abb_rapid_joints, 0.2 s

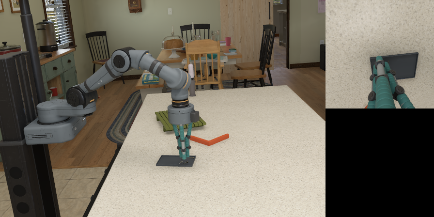R joints 13 10 50 68 -20 73 19, 642 -217 51, 0 0 -100, -88 -47 0, 11. Torso joints 648. Base. Camera 714 -1600 631, -10 96 -27, 99 8 -8
MoveAbsJ [13.3,9.6,49.8,67.9,-20.2,73.2,18.5], vmax, fine, tool0;
g_MoveTo 11.2;
Set_torso [647.7];
Set_base [0.0,0.0,0.0];

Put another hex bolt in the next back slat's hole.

MoveAbsJ [11.1,10.7,50.4,68.7,-19.7,71.6,25.9], vmax, fine, tool0;
g_MoveTo 14.2;
